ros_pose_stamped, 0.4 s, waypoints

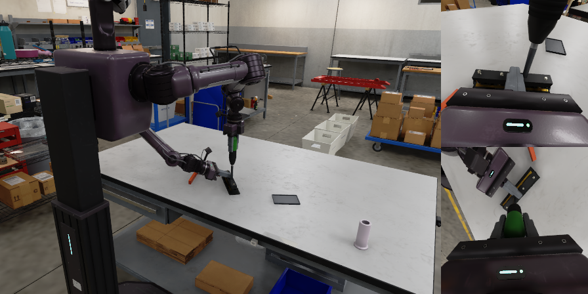R 528 -217 204, 0 0 -100, 100 0 0, 34. L 541 -197 55, 65 -67 -35, -72 -69 0, 0. Base. Camera -655 -905 719, 79 50 -35, 54 -84 2
right_pose: {position: {x: 0.5276, y: -0.2172, z: 0.2043}, orientation: {x: -0.706, y: -0.708, z: -0.001, w: 0.001}}
right_gripper: {position: 0.0336}
left_pose: {position: {x: 0.5414, y: -0.1973, z: 0.0549}, orientation: {x: 0.757, y: -0.322, z: 0.523, w: 0.223}}
left_gripper: {position: 0.0000}
base: {forward: 0.0000, left: 0.0000, turn_left: 0.000}

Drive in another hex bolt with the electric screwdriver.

right_pose: {position: {x: 0.5279, y: -0.2182, z: 0.1999}, orientation: {x: -0.706, y: -0.708, z: -0.002, w: 0.001}}
right_gripper: {position: 0.0179}
left_pose: {position: {x: 0.5403, y: -0.1956, z: 0.0461}, orientation: {x: 0.765, y: -0.325, z: 0.511, w: 0.219}}
base: {forward: 0.0000, left: -0.0007, turn_left: 0.000}
